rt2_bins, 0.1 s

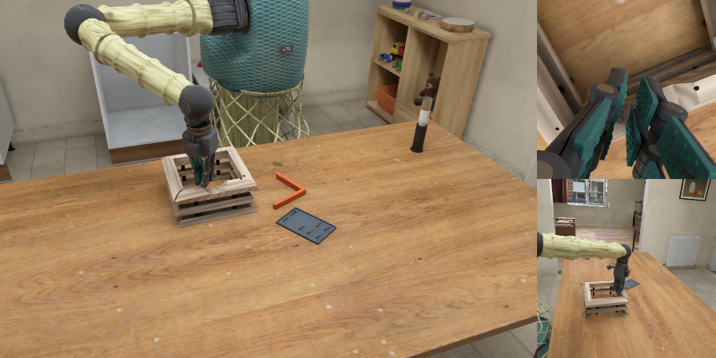R 666 -519 130, -4 4 -100, 74 67 0, 12. Base. Camera 1705 -862 816, -74 39 -54, 46 89 1

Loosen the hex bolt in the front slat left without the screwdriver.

0 130 129 128 128 128 99 228 128 128 128
